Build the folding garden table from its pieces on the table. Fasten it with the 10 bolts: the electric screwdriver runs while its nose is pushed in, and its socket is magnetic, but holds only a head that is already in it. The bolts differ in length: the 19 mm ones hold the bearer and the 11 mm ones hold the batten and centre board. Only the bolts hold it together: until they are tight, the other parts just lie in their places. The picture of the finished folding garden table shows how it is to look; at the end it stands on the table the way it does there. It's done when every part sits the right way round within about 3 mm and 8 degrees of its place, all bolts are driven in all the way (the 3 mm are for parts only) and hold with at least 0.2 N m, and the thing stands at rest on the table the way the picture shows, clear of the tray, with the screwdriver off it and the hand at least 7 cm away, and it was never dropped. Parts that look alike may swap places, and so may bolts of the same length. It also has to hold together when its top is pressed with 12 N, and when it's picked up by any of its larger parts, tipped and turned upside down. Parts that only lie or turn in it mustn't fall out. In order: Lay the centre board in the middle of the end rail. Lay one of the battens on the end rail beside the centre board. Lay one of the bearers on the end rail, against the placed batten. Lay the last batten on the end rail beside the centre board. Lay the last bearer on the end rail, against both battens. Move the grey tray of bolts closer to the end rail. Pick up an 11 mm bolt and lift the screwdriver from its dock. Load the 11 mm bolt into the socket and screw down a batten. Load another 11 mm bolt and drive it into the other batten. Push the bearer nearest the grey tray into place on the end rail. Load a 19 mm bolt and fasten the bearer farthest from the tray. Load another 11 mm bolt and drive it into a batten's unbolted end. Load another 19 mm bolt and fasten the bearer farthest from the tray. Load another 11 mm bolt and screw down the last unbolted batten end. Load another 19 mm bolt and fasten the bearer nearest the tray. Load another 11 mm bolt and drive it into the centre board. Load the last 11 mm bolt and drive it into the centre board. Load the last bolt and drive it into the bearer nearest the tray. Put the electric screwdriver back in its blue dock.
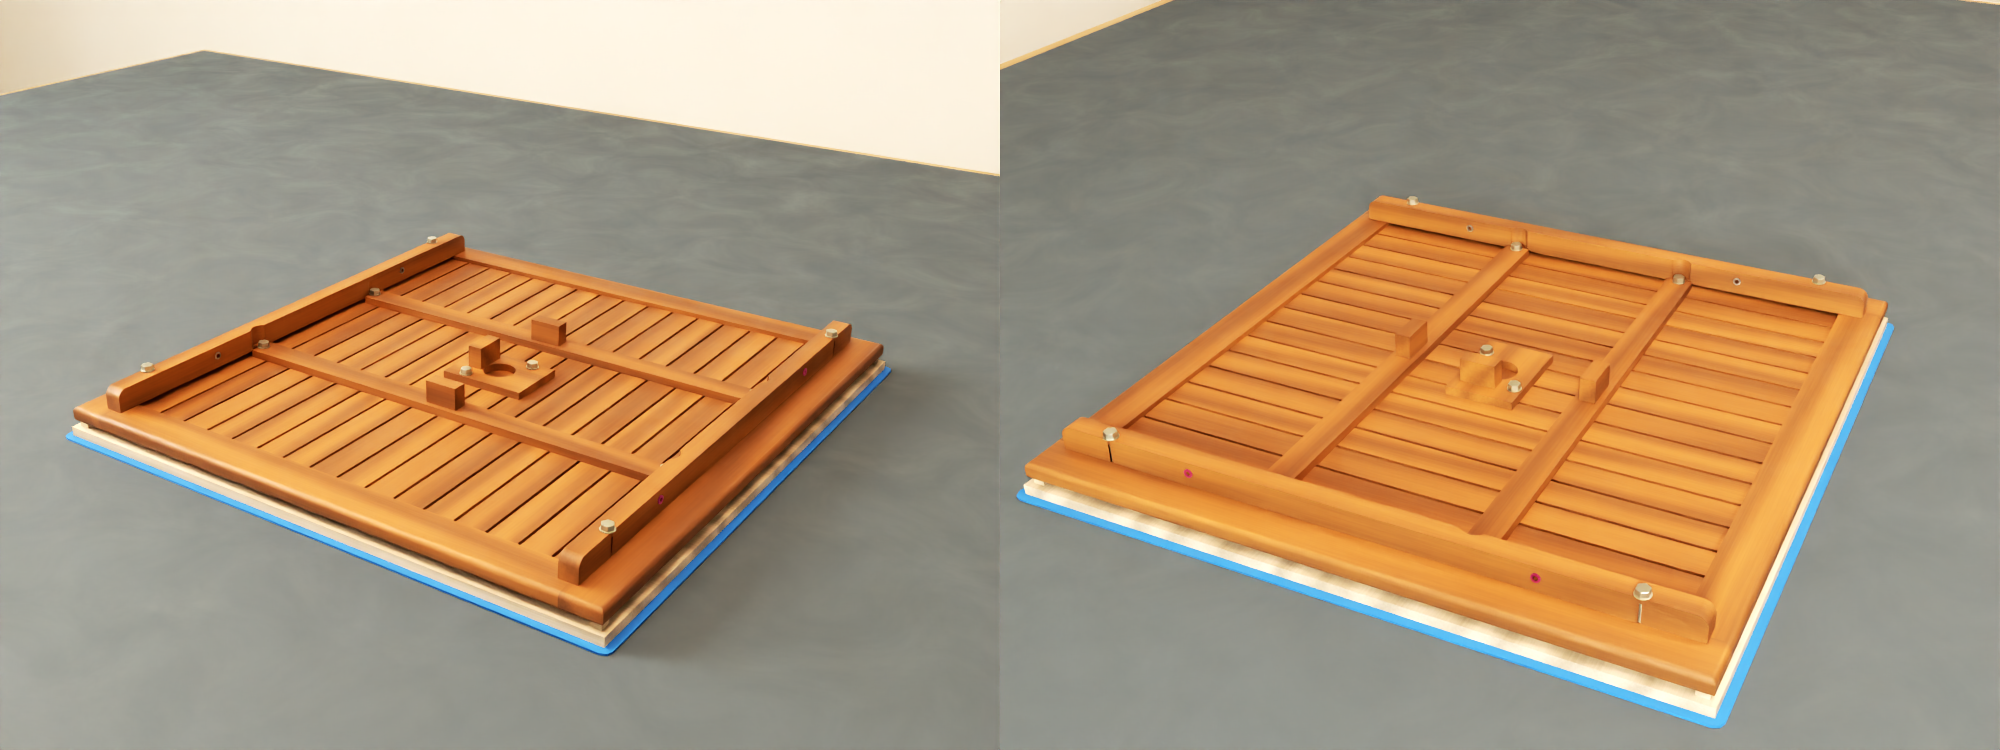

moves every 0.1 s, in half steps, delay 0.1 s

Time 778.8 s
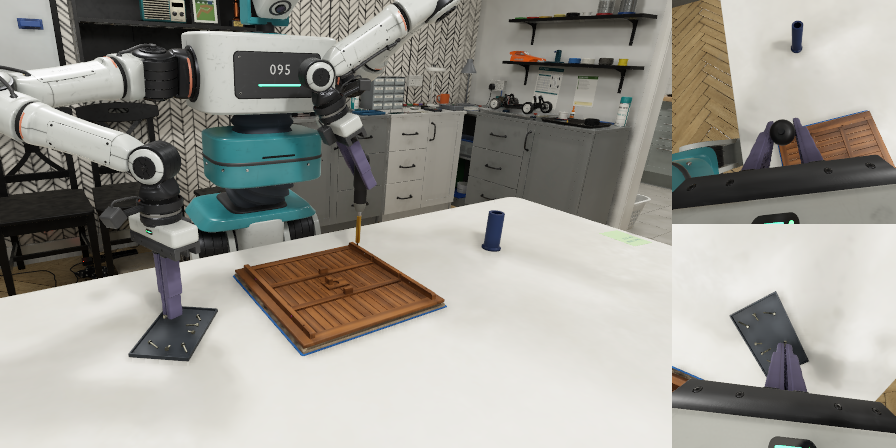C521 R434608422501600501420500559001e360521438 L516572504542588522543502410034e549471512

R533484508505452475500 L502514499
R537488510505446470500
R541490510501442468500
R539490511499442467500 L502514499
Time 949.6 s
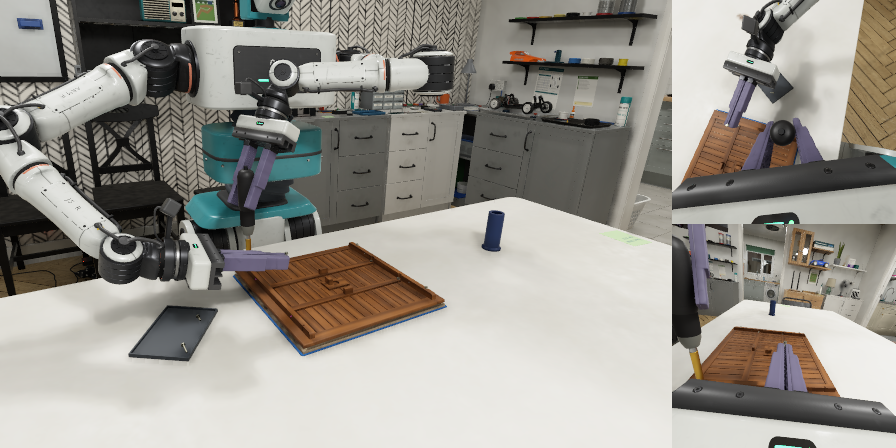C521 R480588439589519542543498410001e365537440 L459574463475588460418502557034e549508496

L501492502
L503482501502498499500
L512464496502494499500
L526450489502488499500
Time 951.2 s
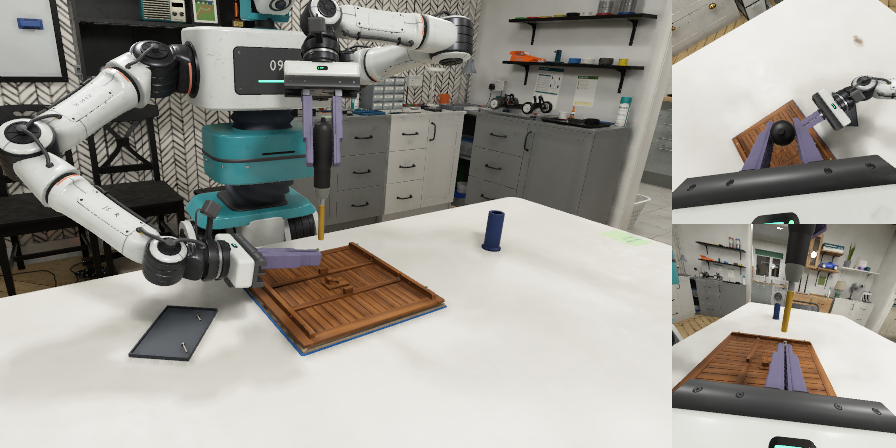C521 R494589446586517548549498413001e376542436 L498547444508588454401503489034e559492507

R506500504
hold
hold
hold
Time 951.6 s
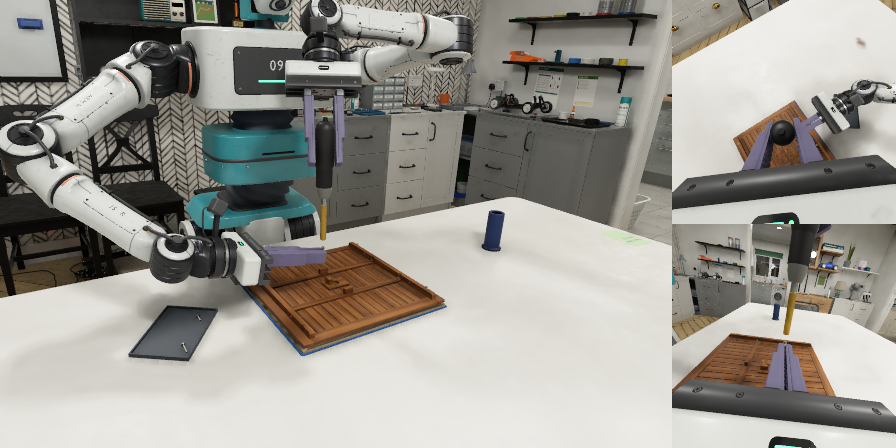C521 R496588447586517548549498413001e376542436 L498547443508588454401503488034e559492507

L500498500
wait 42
R500494500500504500500
R500486500500510500500
R501484502500510500500
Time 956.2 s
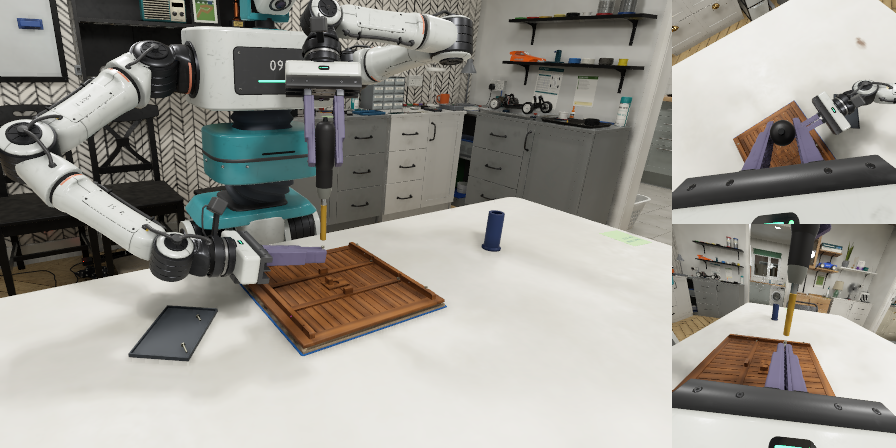C521 R496588447587517546547498412001e376542436 L498547443508588454401503488034e559492507

R501486502500506500500
R500488500
R499492498500502500500
hold
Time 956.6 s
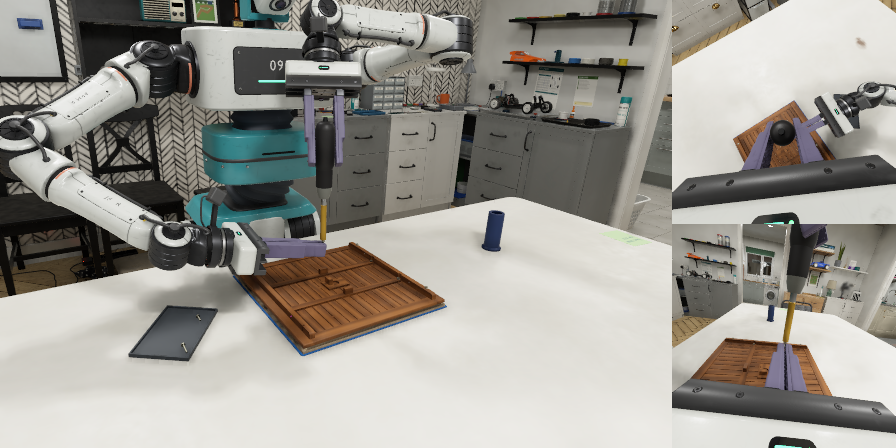C521 R496585447589518542543498410001e373540437 L498547443508588454401503488034e559492507

R501498502
R501498502
R499498503 L498498501498500501500
R498498501
R500496500
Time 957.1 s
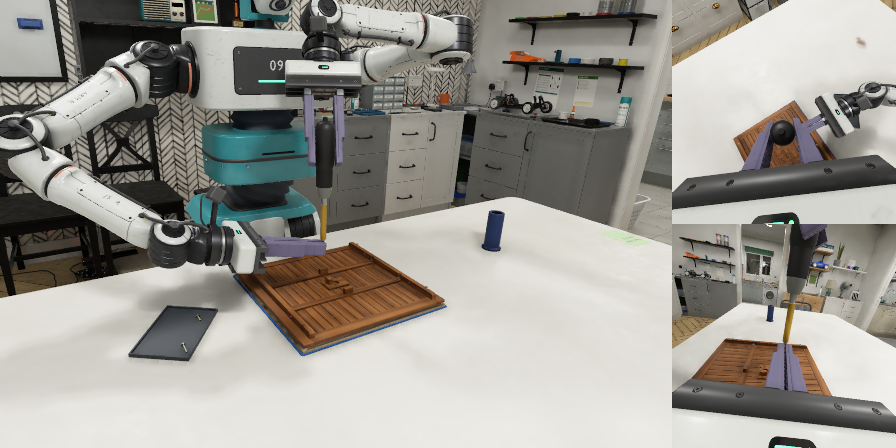C521 R496584447589518541542498409001e372540437 L498547443508588453401503488034e559491507

R502496499500494500500
R502496499500484500500
R501496502502478499500
R501498502502478499500e538496483
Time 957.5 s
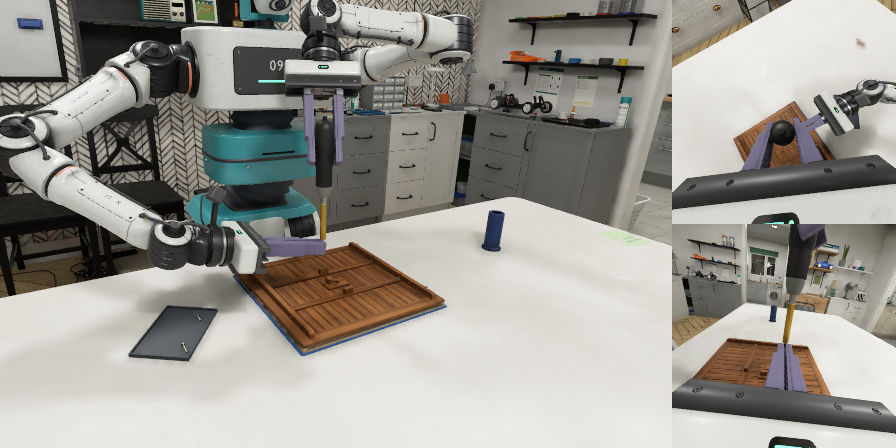C521 R496584447587518547548498412001e374540436 L498547443508588453401503488034e559491507

R501498502500484500500
hold
hold
R500498500
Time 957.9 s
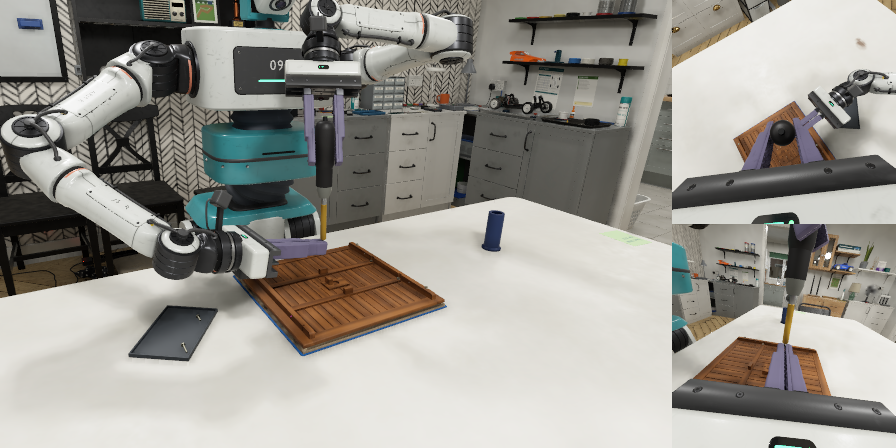C521 R496584447580518557558499418001e380539433 L498547443508588453401503488034e559491507

hold
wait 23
R500500500499500498514
R500500500499500498512
hold
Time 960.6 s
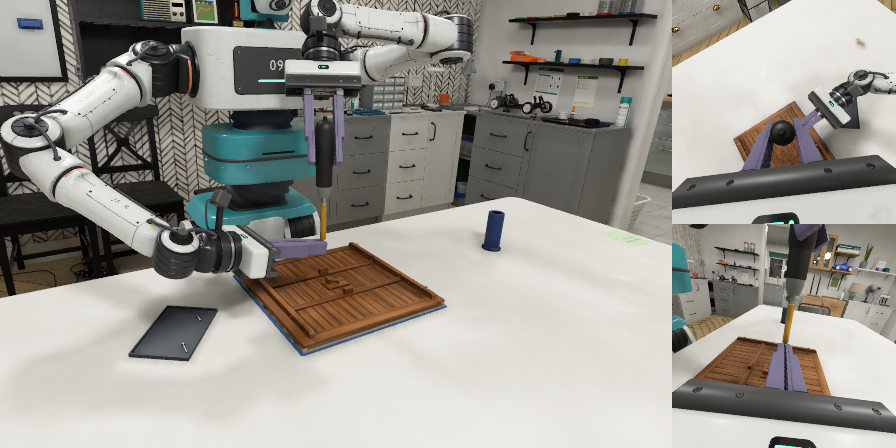C521 R495584447581518556557498418001e380539433 L498547443508588453401503488034e559491507

hold
hold
R495502498
R490500494
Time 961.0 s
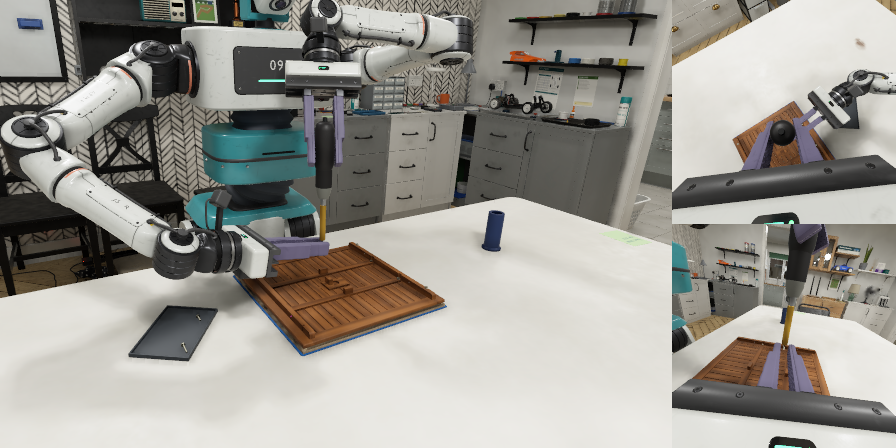C521 R496584447581517556557498418013e380539433 L498547443508588453401502488034e559492507

R482500487496500500500 L500498500
R473502482491500500500
R465502480478498500500 L504506507500492500500
R460502480464498500500 L509514518502484499500
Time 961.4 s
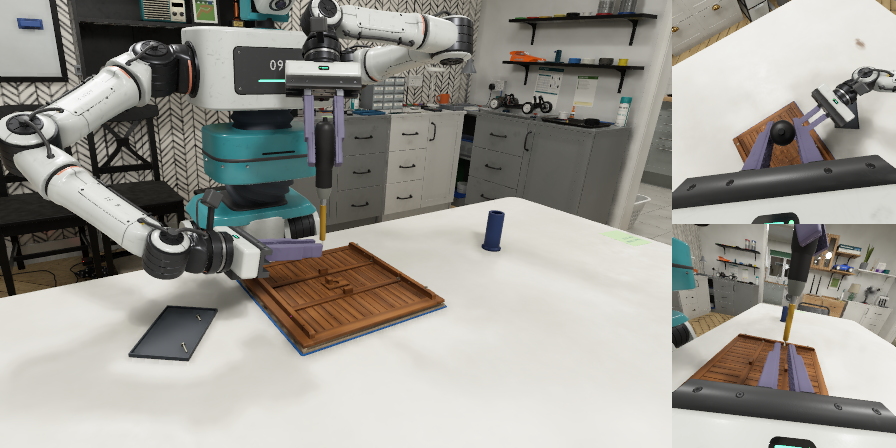C521 R492584444581519556557495418013e378538434 L498547443508588453401502488034e559492507

R459506481451496500500 L517530534503470501500
R458512483440494501500 L526544547501456502500
R458514483435490504500 L531556556500448500500
R456514484433488505500 L529562561502446499500
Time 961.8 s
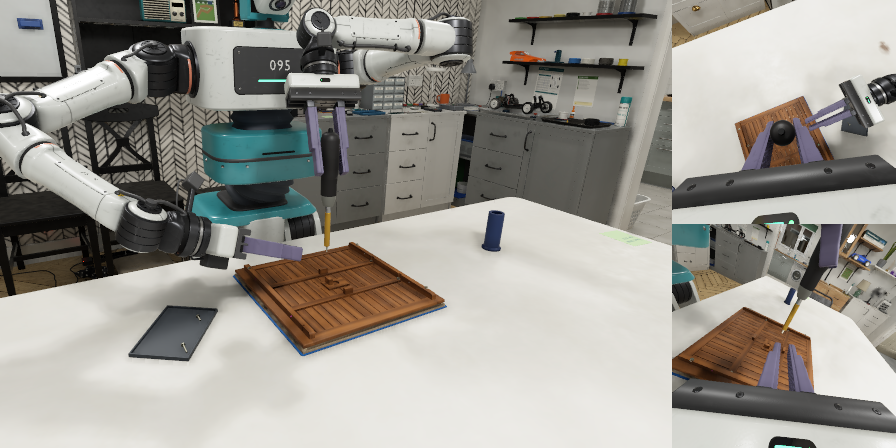C521 R483586440579539547560467427013e368530436 L501554450517588456406502466034e559493506

R458514483436484506500 L524558551502456499500
R457516482437482510500 L516548535500468500500
R456518480438478514500e476462510 L510534520500482500500
R453520479439476518500 L503522510
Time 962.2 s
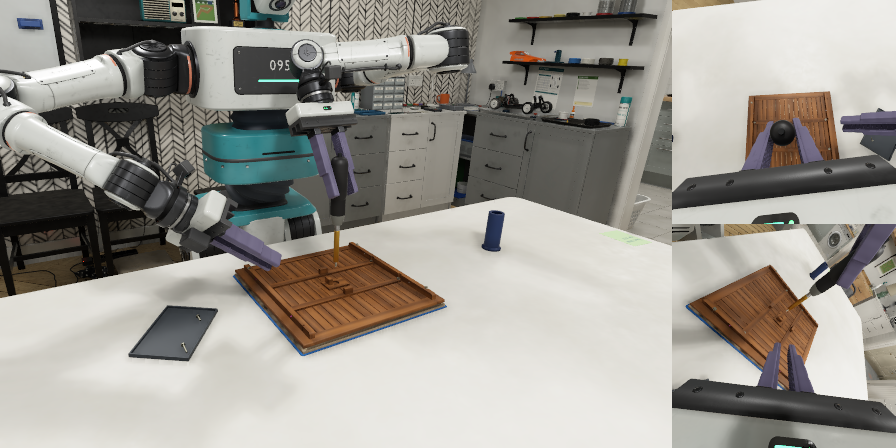C521 R473590435572562530569440458013e359522439 L506566461531588464422502437034e557497503

R453520479442474518500 L499510503
R452520482444470522500 L498502501500500500500
R454518481446468526500 L500498500
R455518478447466527500
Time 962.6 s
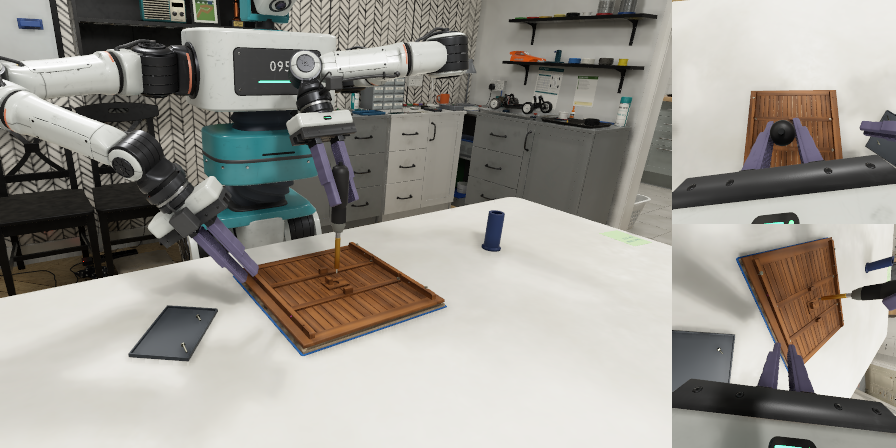C521 R462594430558581511581442502013e356517441 L506570462532588465424502435034e557499503

R452520477450466530500
R451520478454464533500
R456522480458466533500
R462526483465468532500
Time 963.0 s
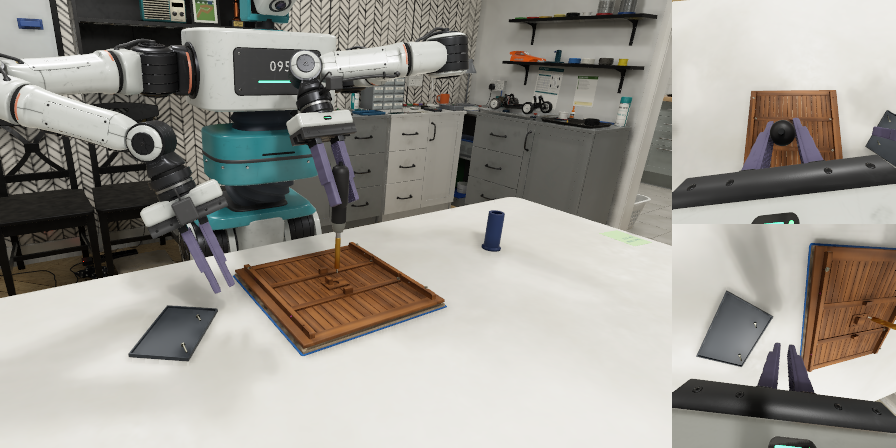C521 R452598424538592490585469542013e356516441 L506570462532588465424502435034e557499503

R469528487473476525500
R478528491480484517500
R487524496489492510500
R495518498
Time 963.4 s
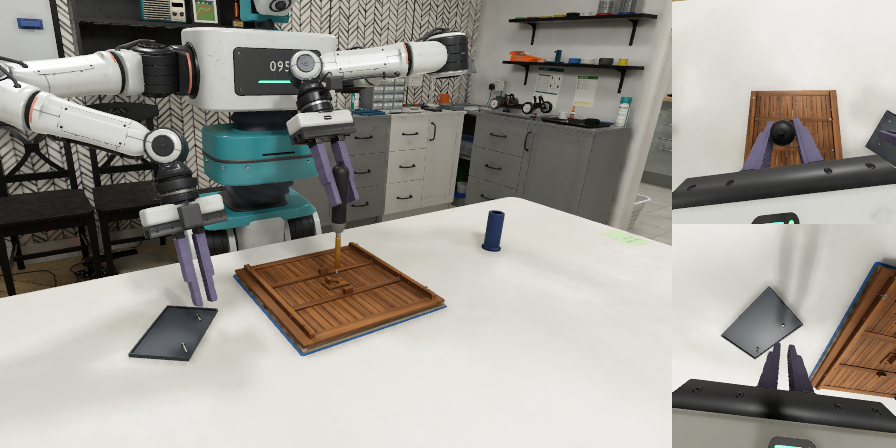C521 R445603421524594475578496562013e359517439 L506570462532588465424502435034e557499503

R498510501
R498504501500500500500
hold
hold
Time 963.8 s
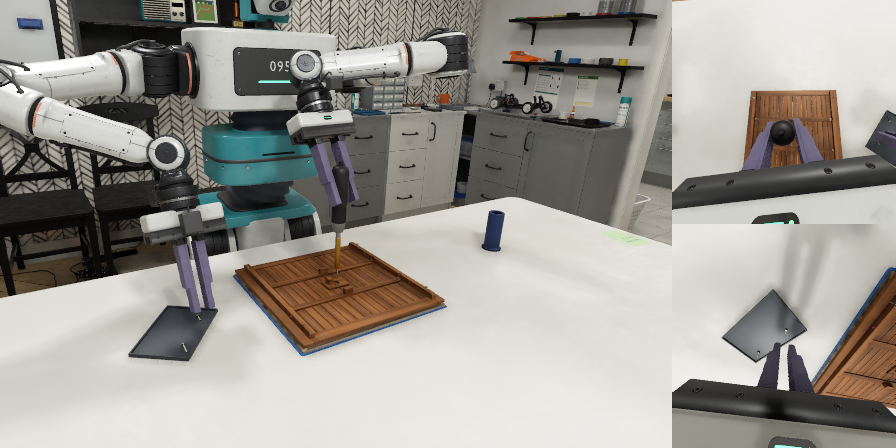C521 R444606421523594474578499563013e360518438 L506570462532588465424502435034e557499503

hold
hold
hold
hold
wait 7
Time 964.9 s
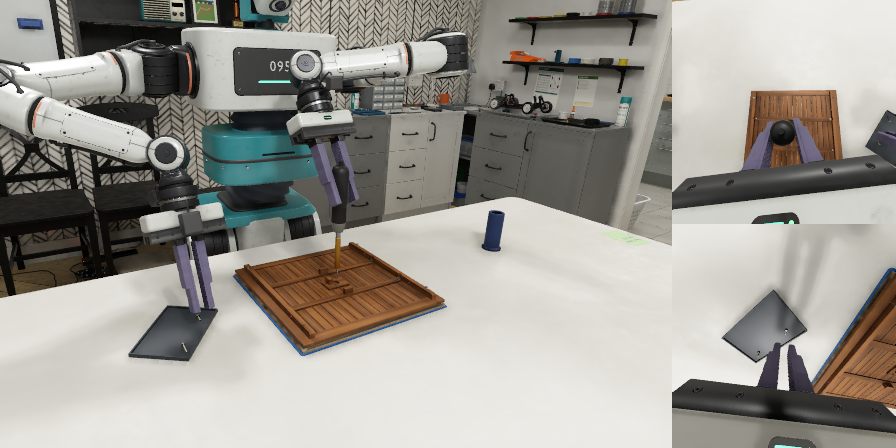C521 R444606421523594474578499563013e360518438 L506570462532588465424502435034e557499503

hold
hold
hold
hold
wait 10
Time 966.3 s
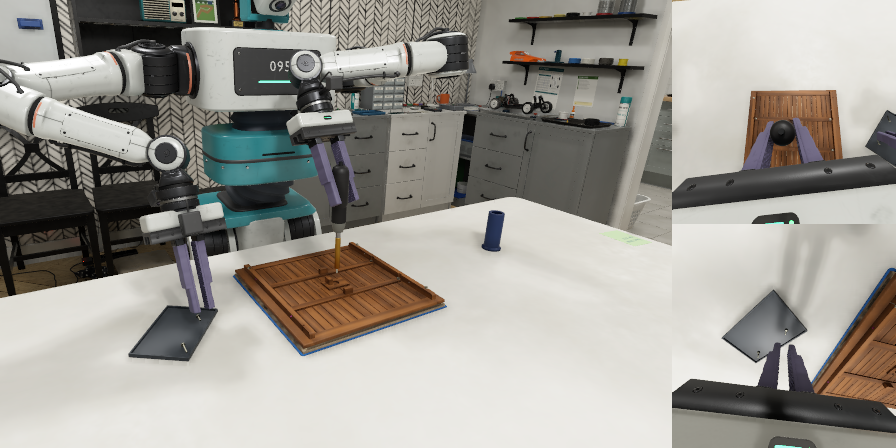C521 R444606421523594474578499563013e360518438 L506570462532588465424502435034e557499503

hold
hold
hold
hold
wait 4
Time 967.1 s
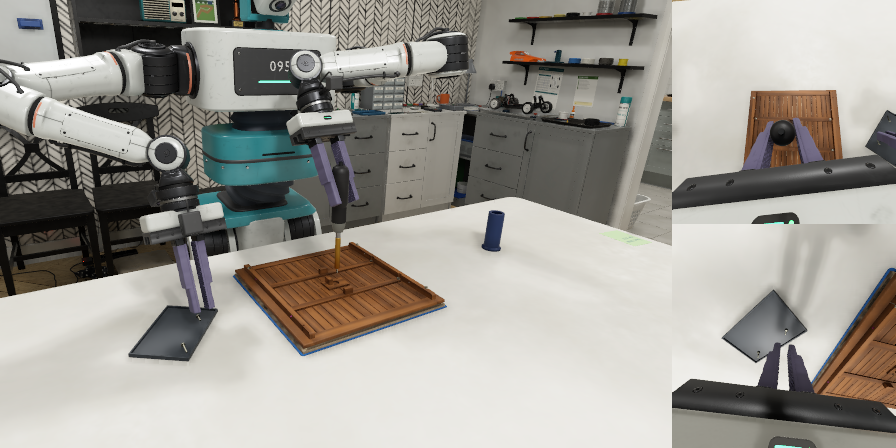C521 R444606421523594474578499563013e360518438 L506570462532588465424502435034e557499503

hold
hold
hold
hold
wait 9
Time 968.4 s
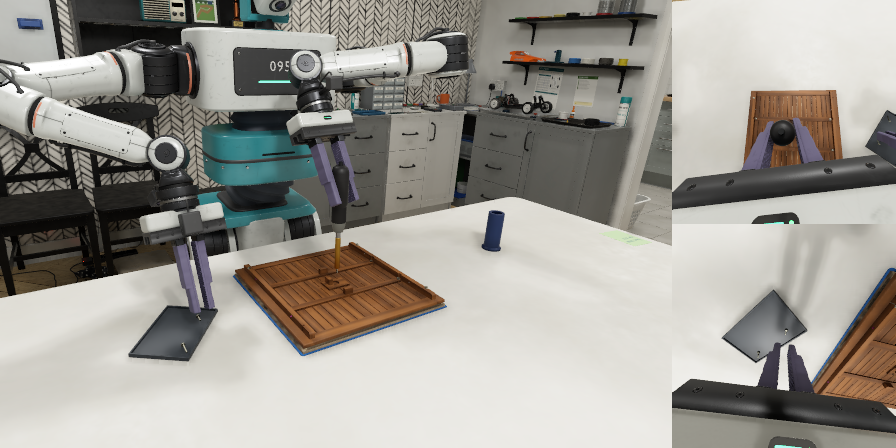C521 R444606421523594474578499563013e360518438 L506570462532588465424502435034e557499503

hold
hold
hold
hold
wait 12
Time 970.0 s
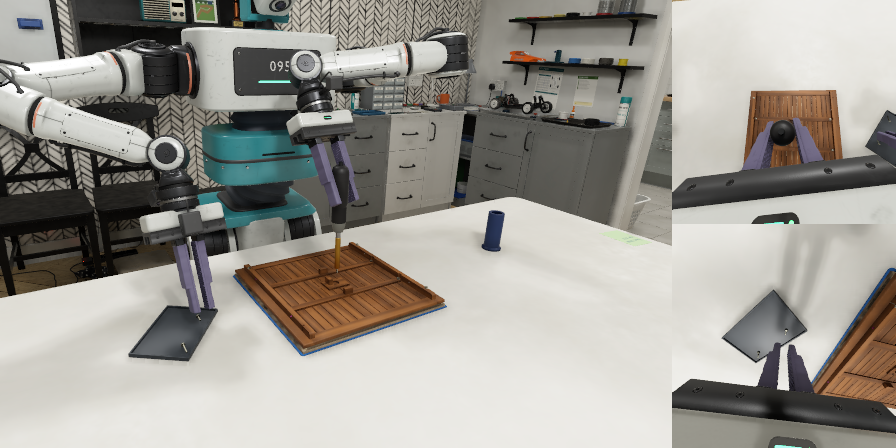C521 R444606421523594474578499563013e360518438 L506570462532588465424502435034e557499503

hold
hold
hold
hold
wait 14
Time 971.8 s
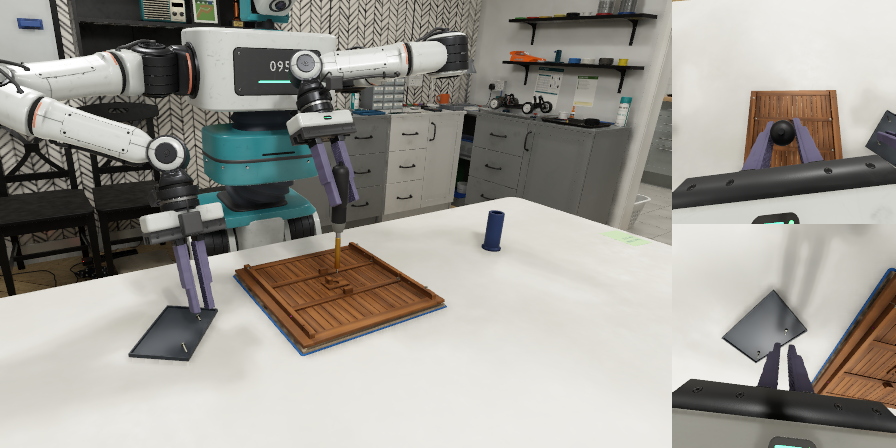C521 R444606421523594474578499563013e360518438 L506570462532588465424502435034e557499503

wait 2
L500504500
L500512500
L500514500
L499510503
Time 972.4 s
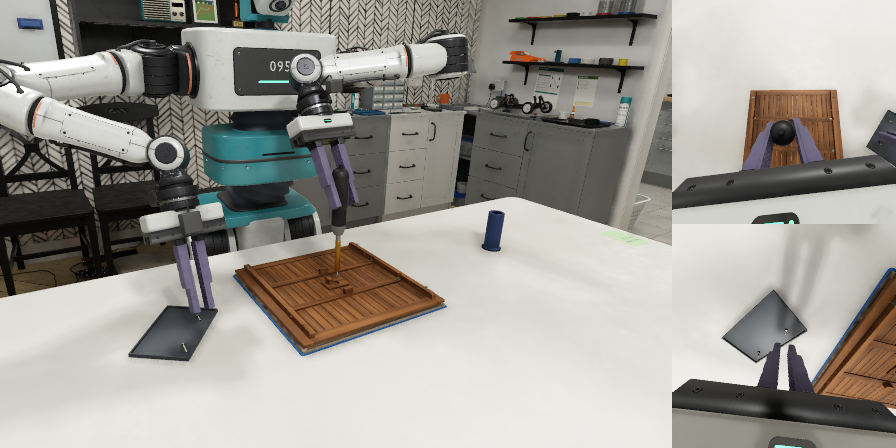C521 R444606421523594474578499563013e360518438 L506571462532588465424502435034e557500503

L499504503
L501502502
L500502500
L500502500
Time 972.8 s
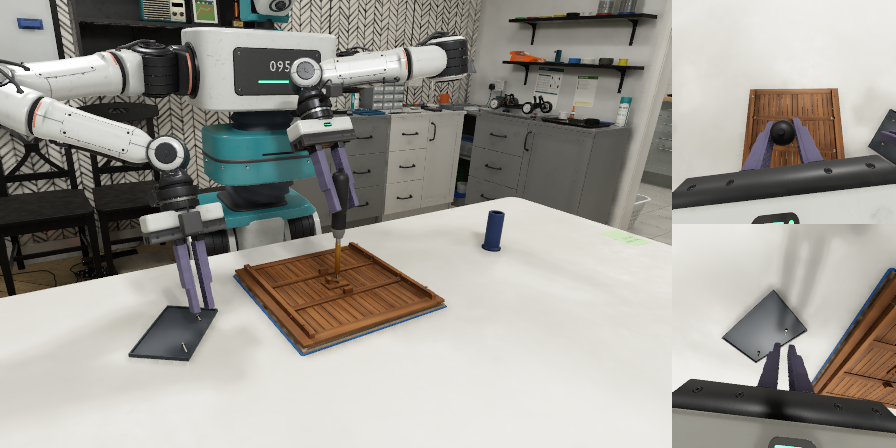C521 R444606421523594474578499563013e360518438 L506573462532588465424502435034e557501503

L498504501
L498506501
hold
L497500499
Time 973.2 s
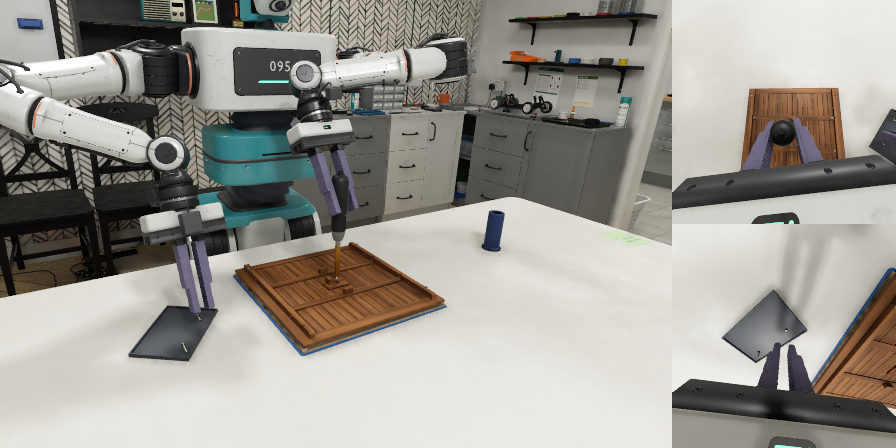C521 R444606421523594474578499563013e360518438 L506574462532588465424502435034e557501502

L499498498
L502498499
L503498501
L502500504
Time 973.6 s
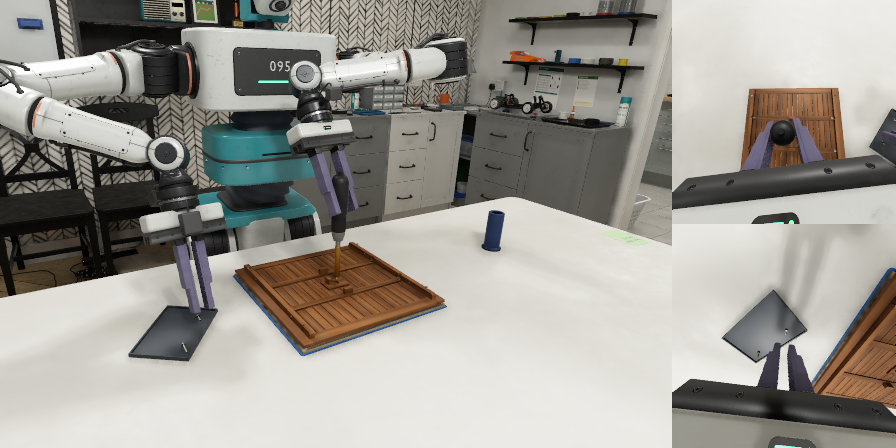C521 R444606421523594474578499563013e360518438 L506574462532588465424503435034e557502502

L500500504
L499498503
L498496501
hold
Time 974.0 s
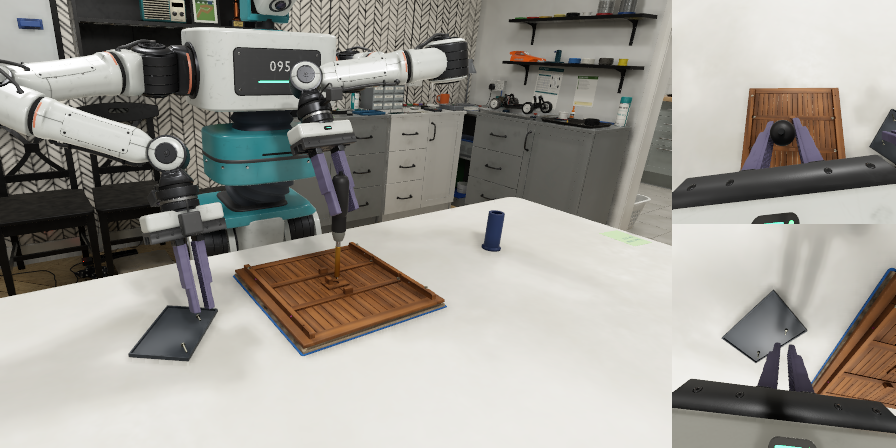C521 R444606421523594474578499563013e360518438 L506574463532588465424502435034e557502503

L500496500
L500496500
hold
hold
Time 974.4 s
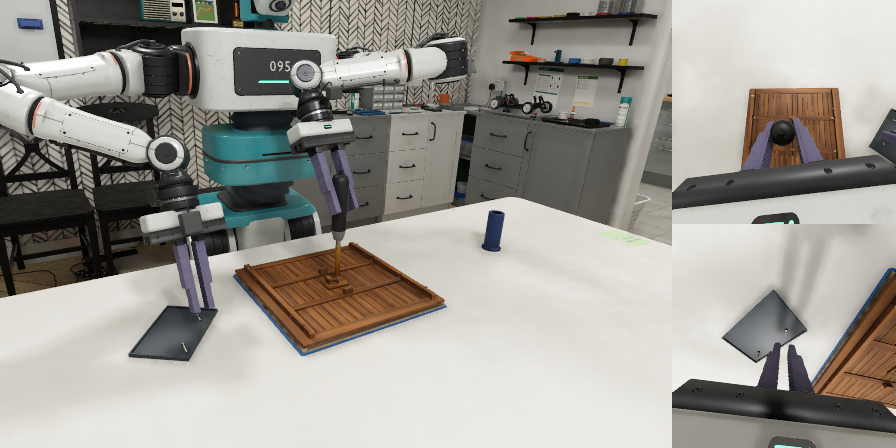C521 R444606421523594474578499563013e360518438 L506574462532588465424502435034e557501503

hold
hold
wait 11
L500502500
L500506500
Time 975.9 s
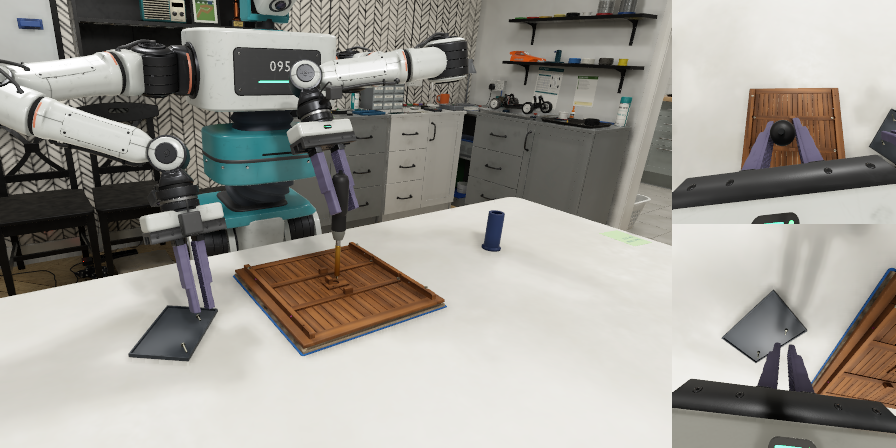C521 R444606421523594474578499563013e360518438 L506574462532588465424502435034e557501503

L500508500
L500510500
L500512500
L500510500
